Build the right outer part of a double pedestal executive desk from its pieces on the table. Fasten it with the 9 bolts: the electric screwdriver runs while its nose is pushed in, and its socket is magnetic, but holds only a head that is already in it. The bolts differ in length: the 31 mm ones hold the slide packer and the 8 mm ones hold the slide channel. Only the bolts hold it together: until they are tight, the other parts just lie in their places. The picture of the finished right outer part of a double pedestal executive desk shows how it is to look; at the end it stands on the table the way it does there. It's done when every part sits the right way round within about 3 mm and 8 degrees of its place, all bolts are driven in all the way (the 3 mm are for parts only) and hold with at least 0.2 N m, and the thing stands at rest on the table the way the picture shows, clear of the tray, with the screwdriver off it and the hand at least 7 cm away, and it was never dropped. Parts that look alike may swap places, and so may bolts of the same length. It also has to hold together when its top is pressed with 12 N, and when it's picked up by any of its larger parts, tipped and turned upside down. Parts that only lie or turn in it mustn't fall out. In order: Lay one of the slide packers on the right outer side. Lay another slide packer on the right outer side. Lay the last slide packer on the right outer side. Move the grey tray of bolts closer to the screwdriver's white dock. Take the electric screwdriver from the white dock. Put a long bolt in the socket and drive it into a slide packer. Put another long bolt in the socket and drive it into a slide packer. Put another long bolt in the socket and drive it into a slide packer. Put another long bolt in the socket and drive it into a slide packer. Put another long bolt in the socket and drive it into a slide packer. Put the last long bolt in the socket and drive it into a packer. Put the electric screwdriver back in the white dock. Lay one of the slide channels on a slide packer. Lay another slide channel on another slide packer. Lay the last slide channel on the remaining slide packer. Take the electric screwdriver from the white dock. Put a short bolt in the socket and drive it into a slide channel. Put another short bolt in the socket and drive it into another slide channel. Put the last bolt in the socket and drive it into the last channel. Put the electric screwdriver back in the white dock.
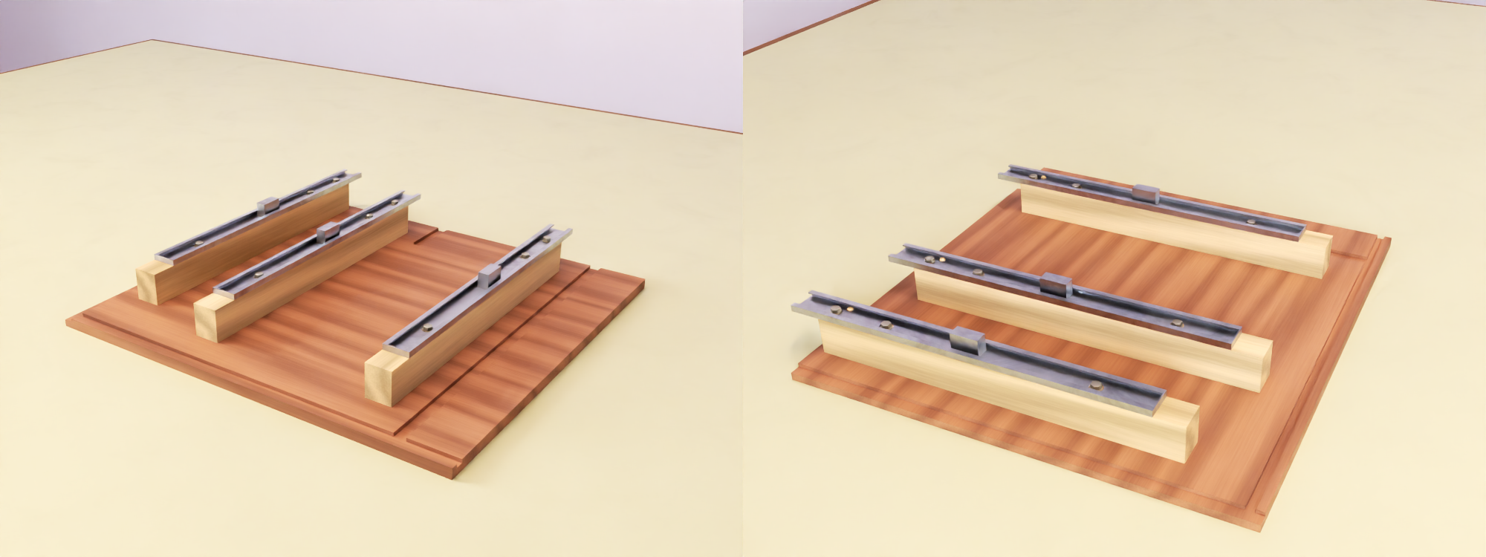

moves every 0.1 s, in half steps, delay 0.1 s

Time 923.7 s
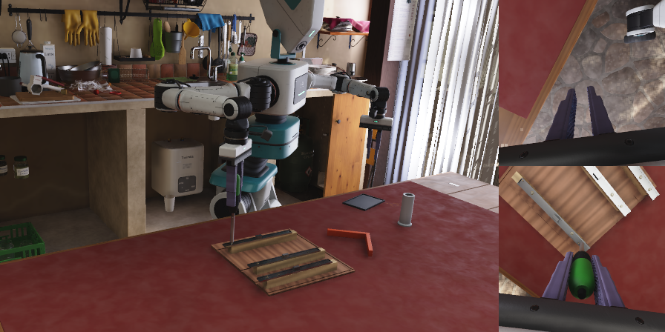C517 R497635602502600499465499406030e443572656 L636650790499600500405499531020e607583859

hold
hold
hold
hold
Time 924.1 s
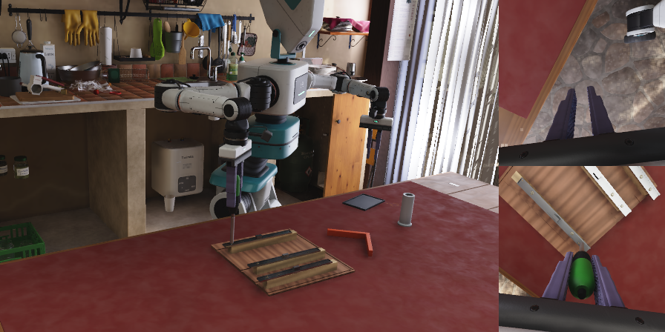C517 R497636602502600499465499406030e443572656 L636650790499600500405499531020e607583859

hold
R500500500
R500506500
R500510500
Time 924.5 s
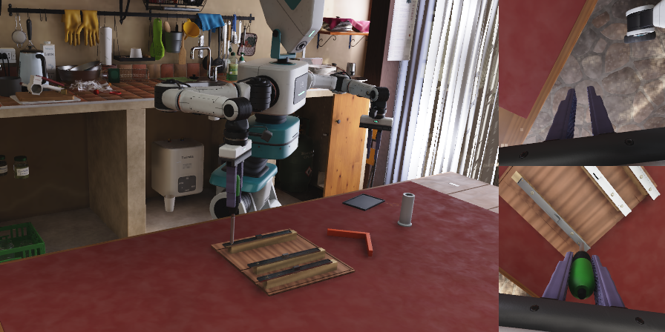C517 R497636602502600499465499406030e443572656 L636650790499600500405499531020e607583859

R500512500
R501512498 L500500500
hold
R500508500
